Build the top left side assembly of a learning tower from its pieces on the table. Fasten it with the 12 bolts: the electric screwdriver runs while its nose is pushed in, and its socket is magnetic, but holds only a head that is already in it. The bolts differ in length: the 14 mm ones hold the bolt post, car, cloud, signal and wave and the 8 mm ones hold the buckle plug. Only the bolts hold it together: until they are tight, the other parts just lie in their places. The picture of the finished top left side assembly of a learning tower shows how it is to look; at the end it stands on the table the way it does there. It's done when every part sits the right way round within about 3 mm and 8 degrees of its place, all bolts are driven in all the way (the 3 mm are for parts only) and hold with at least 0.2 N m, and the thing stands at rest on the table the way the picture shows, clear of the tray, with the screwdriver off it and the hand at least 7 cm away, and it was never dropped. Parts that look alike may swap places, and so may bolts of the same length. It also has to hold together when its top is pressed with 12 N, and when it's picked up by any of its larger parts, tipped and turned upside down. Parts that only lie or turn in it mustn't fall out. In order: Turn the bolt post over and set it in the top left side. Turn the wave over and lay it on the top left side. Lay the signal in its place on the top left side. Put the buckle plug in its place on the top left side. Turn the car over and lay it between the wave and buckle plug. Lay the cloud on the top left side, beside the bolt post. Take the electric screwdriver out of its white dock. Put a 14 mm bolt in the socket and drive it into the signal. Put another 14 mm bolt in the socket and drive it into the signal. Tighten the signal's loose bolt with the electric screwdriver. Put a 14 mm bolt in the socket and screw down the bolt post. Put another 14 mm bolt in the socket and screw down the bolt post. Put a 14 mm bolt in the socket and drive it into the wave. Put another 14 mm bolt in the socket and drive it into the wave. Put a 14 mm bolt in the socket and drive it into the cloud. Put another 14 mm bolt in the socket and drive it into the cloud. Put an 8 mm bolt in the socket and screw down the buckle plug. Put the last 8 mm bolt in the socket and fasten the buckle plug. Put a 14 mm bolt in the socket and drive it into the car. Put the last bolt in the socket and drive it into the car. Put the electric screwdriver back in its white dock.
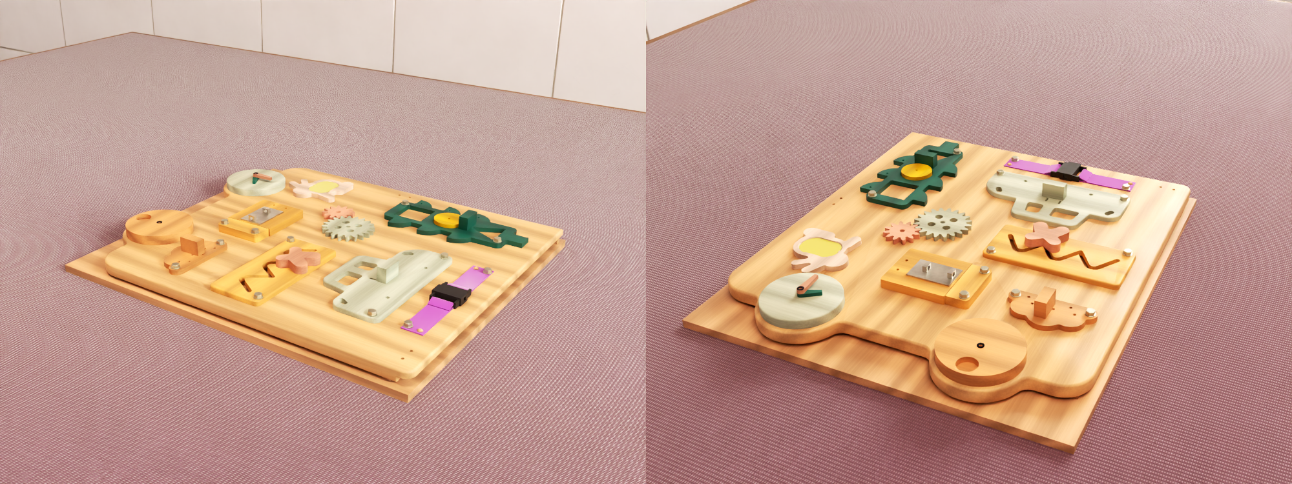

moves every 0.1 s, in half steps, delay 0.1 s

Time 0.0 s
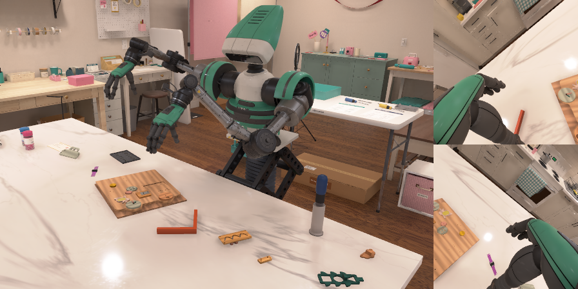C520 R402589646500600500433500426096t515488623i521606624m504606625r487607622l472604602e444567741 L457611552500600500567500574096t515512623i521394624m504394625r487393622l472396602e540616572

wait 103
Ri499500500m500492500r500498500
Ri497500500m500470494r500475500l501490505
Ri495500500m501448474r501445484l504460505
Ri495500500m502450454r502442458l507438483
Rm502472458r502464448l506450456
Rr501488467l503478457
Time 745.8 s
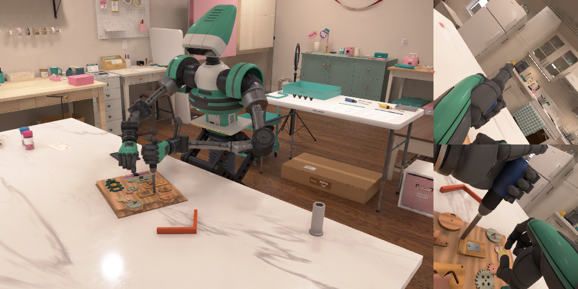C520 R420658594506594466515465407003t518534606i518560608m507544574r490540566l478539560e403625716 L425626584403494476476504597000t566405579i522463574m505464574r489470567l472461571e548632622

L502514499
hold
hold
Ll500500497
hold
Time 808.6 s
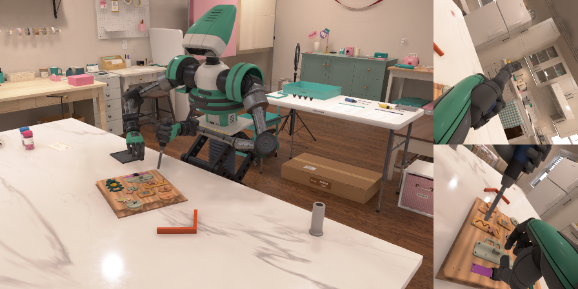C520 R418661636510595472537470412003t517534607i518560608m506544574r490540566l479540560e388617750 L436612614407472477480487597000t565405579i522463574m505464573r489471566l472461571e553638631

R463520592508460503500 L520486486520518535500
R464520594508460503500 L512490483521520534500
R464520594509460505500 L506494481521520534500e517488494
R462520595507460505500 L500500478523522533500
R462520595508460503500 L493504477524522530500
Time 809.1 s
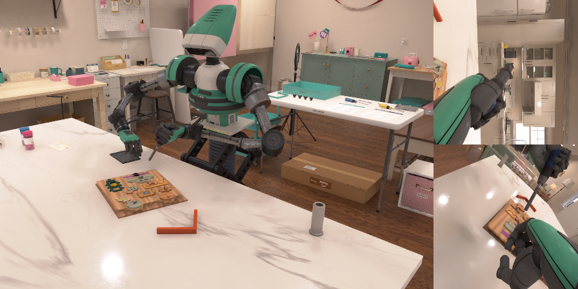C520 R408666661514597482568477430003t517534607i518560608m506544574r490540566l479540560e387611765 L440609610417446486506466594000t565405579i522463574m505464573r489471566l472461571e560635630

R464520589508462503500 L483508475527524527500
R468518583509464505500 L476508474529524526500
R473514567506472504500 L471510474528522524500
R483510546505480502500e497488508 L469512478526522521500
R491506527 L474512484521518514500
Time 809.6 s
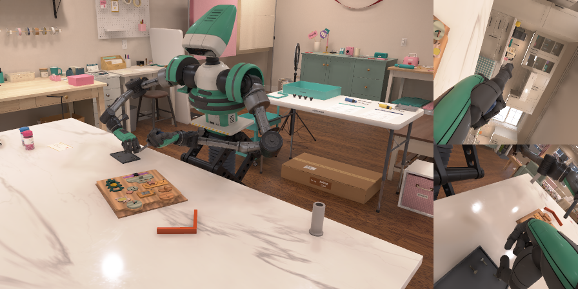C520 R399671682515599491586483452003t517534607i518560608m506544574r490540566l479540560e388608773 L434611603431429487536451579000t565405579i522463574m505464573r489471566l472461571e558637631

R495502509503496501500 L480508487515512508500
L490502494
L497498499503502501500
Le498494496
hold
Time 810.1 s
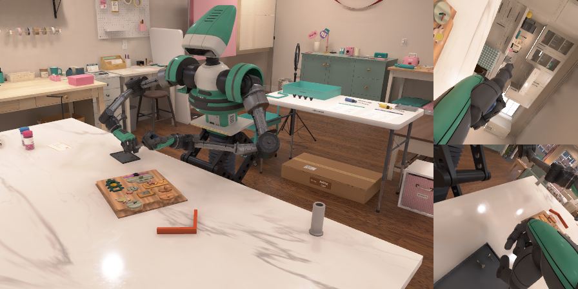C520 R398672684514599493588484455003t517534607i518560608m506544574r490540566l479540560e387607773 L431612601435426486545447572000t565405579i522463574m505464573r489471566l472461571e554639631

hold
hold
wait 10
L500498500503500501500
hold
hold
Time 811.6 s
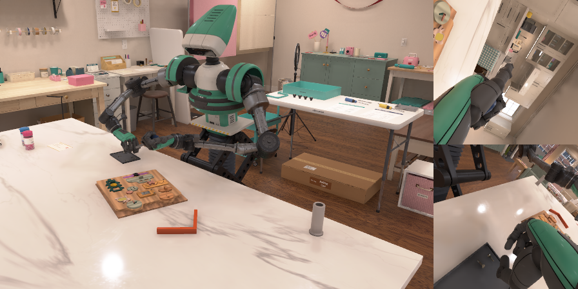C520 R398672684514599493588484455003t517534607i518560608m506544574r490540566l479540560e388607773 L431612601435426485545446571000t565405579i522463574m505464573r489471566l472461571e554638631

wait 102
R501500502
R502506504
R503512505500498500500
R504518507500496500500
R504522507
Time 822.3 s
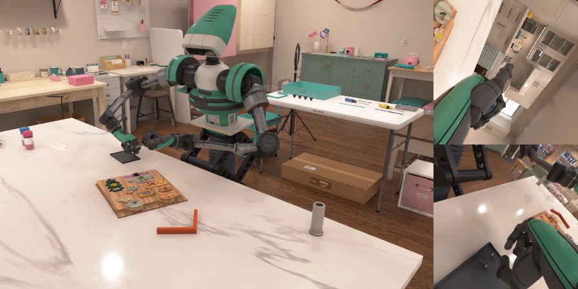C520 R399674685515599493588484456003t517534607i518560608m506544574r490540566l479540560e388607773 L431612601435426485545446571000t565405579i522463574m505464573r489471566l472461571e554638631

R504524507500498500500
R503520505
R502516504
R500512500
R500508500
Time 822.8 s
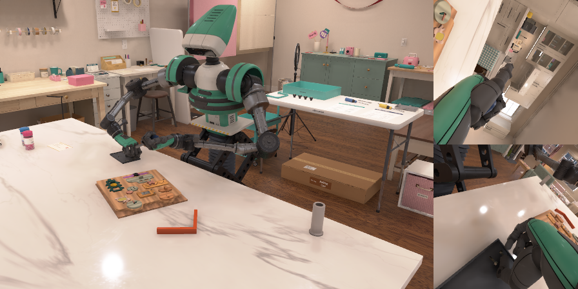C520 R399679686515599493589484457003t517534607i518560608m506544574r490540566l479540560e388609773 L431612601435426485545446571000t565405579i522463574m505464573r489471566l472461571e554638631

hold
hold
R501500502
hold
hold
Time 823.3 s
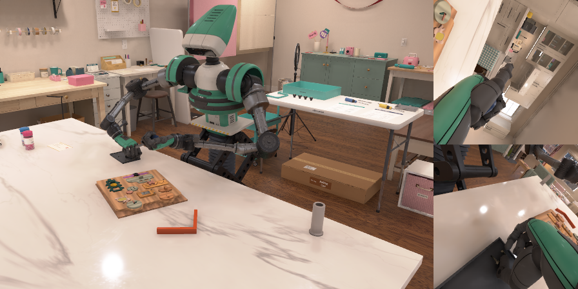C520 R399680686515599493589484457003t517534607i518560608m506544574r490540566l479540560e388609772 L431612601435426485545446571000t565405579i522463574m505464573r489471566l472461571e554638631

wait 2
R500502500
R500504500
R502506499
Rt500504500i500495500
R500506500
hold
Rt500502501i500496501
Rt500501501i500496501
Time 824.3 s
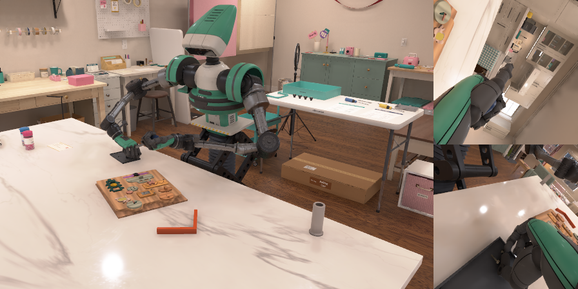C520 R399680686515599493589484457000t517538606i519555607m506544574r490540566l479540560e388610772 L431612601435426485545446571000t565405579i522463574m505464573r489471566l472461571e554638631

Ri500497500
Rt500499500i500499499
R501506502t501501499i501498498m500500499r500500499l500500499
Rt501502498i501497498m500500497r500500497l500500497
Rt500502499l501500497
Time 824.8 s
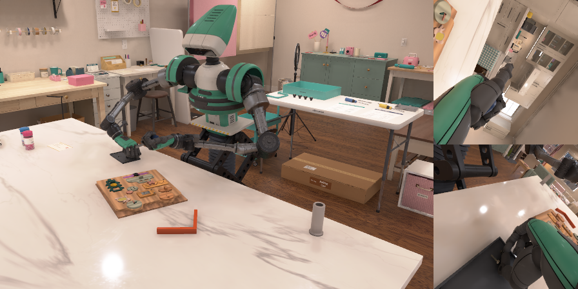C520 R399681686515599493589484457000t517539606i519552607m506544574r490540566l479540560e388610772 L431612601435426485545446571000t565405579i522463574m505464573r489471566l472461571e554638631

Rm500500497r500500497
Rm500500497r500500497l501501498
Rm500500497l500500498
Rm500500497r500501497l500500498
R501502502m500500497l500500498
hold
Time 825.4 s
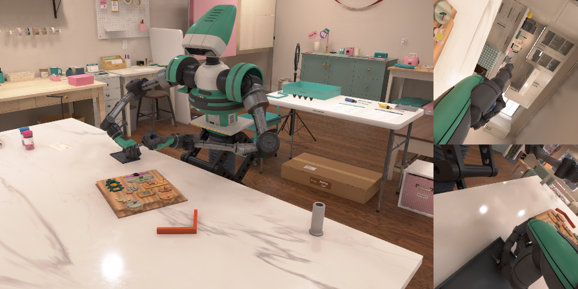C520 R399681686515599493589484457000t518539605i520552607m506544567r490540560l479540555e388610772 L431612601435426485545446571000t565405579i522463574m505464573r489471566l472461571e554638631

R501500502r499501499l500501499
R500498500t501502500l500501499
R500496500r500501499
R500494500
R500488500i500497499
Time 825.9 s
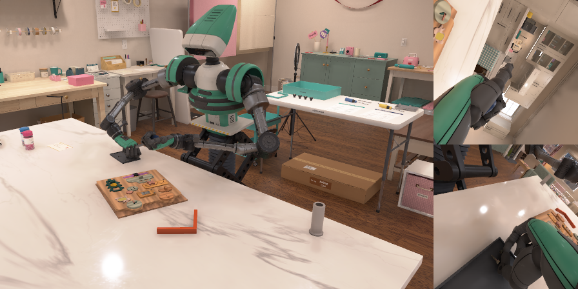C520 R399680686515599493589484457000t518539606i520552607m506544566r490542558l478541553e388610772 L431612601435426485545446571000t565405579i522463574m505464573r489471566l472461571e554638631

R500480500
R500474500t500503499
R500472500
R501478502m500501499
R503486501i501497498
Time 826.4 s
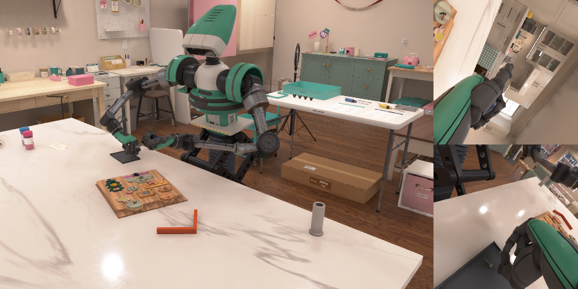C520 R399674686514599493589484457000t518539606i519552608m506544566r490542558l478541553e388608773 L431612601435426485545446571000t565405579i522463574m505464573r489471566l472461571e554638631

R500492500
R500496500
hold
hold
hold
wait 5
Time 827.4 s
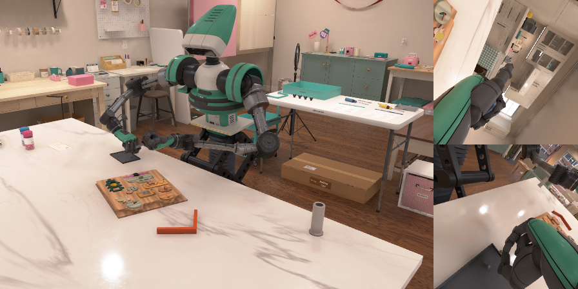C520 R399673686515599493589484457000t518539606i520552608m506545565r490542558l478541553e388607774 L431612601435426485545446571000t565405579i522463574m505464573r489471566l472461571e554638631

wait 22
R504496496500502500500
R510490488504506500500
R518482478508516498500t500504498
R528472466510524497500
R531468460512530496500
R534466456511534495500t500503498
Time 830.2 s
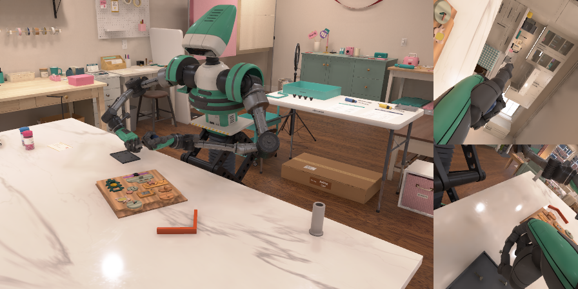C520 R403670682515599497583486447000t518539606i520552608m506545565r490542558l478541553e388607773 L431612601435426485545446571000t565405579i522463574m505464573r489471566l472461571e554638631

R531468455510534493500
R530470456507534492500
R526474458506536490500
R522476460504536489500i500497499
R518480464504536489500e496494496
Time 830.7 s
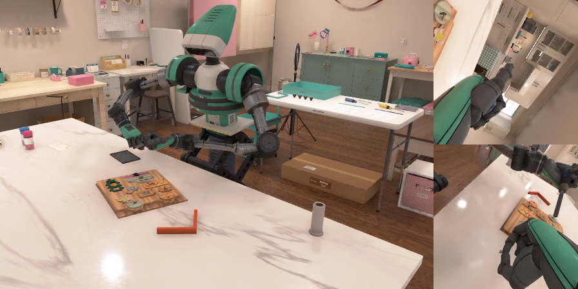C520 R412661669523597500558487420000t518539606i520552608m506545565r490542558l478541553e387607769 L431612601435426485545446571000t565405579i522463574m505464573r489471566l472461571e554638631

R514484466503536487500
R511486468500536487500
R510488471500534487500
R506492472500534487500
R503496474499534485500
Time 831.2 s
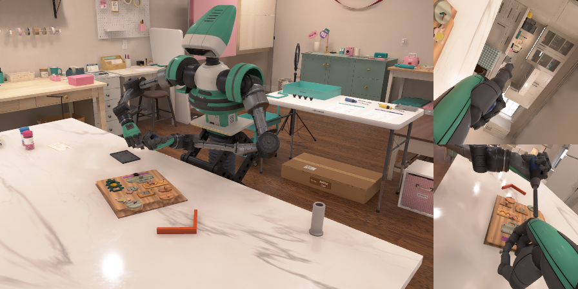C520 R416657660532594494531484406000t518539606i519551608m506545565r490542558l478541553e386607768 L431612601435426485545446571000t565405579i522463574m505464573r489471566l472461571e554638631

R500498478498534483500
R498500479498534483500
R495500480498534483500
R492502484498532483500t501504498
R489504487496532484500
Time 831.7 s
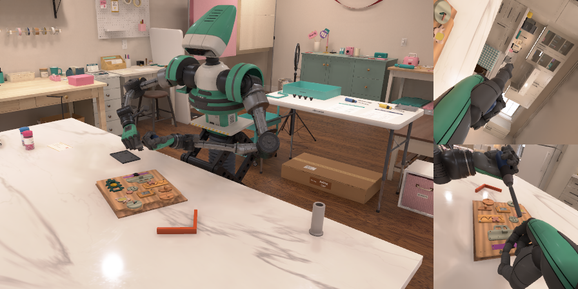C520 R416656653543588482497481402000t518539606i519551608m506545565r490542558l478541553e387608769 L431612601435426485545446571000t565405579i522463574m505464573r489471566l472461571e554638631

R486504489496532484500
R484506490497532481500
R480506492496534482500
R479508495496534482500
R479508497496532482500
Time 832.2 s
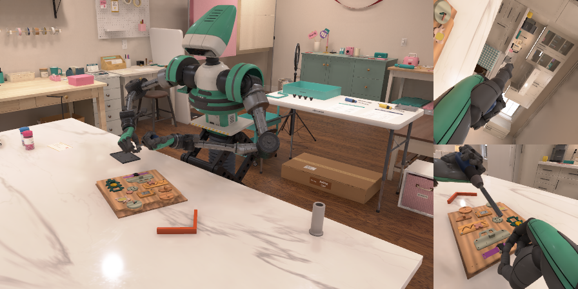C520 R412658649549579464462483409000t518539606i519551608m506545565r490542558l478541553e389611772 L431612601435426485545446571000t565405579i522463574m505464573r489471566l472461571e554638631

R476512501495532480500
R472512503495532480500
R470510503496532482500
R473510504494530483500
R479508506496524487500
